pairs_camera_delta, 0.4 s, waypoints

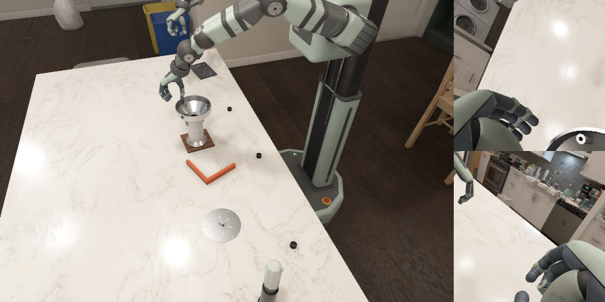R -207 -492 1336, 14 94 32, -78 30 -55, 6, tips 14 26 90, 15 53 92, 6 37 62, -9 34 55. L -185 -198 1125, 14 73 67, 96 7 -28, 34, tips 13 -16 105, 18 -63 105, 3 -63 105, -10 -63 102. Base. Camera 1613, -1 -71 -70

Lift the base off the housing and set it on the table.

R: position x=+0 y=+0 z=+0 rotation rx=+0.1 ry=+0.0 rz=+0.0 thumb thumb_x=+0 thumb_y=+0 thumb_z=+0 index index_x=+0 index_y=+1 index_z=+0 middle middle_x=+0 middle_y=+0 middle_z=+0 ring ring_x=+0 ring_y=+0 ring_z=+0 | L: position x=+0 y=+21 z=+15 rotation rx=+0.0 ry=+0.4 rz=+0.3 grip=-9 thumb thumb_x=+1 thumb_y=-9 thumb_z=-1 index index_x=+0 index_y=+5 index_z=+0 middle middle_x=+0 middle_y=+3 middle_z=+0 ring ring_x=+0 ring_y=+2 ring_z=+0 | base forward=+0 left=+0 turn_left=+0.0
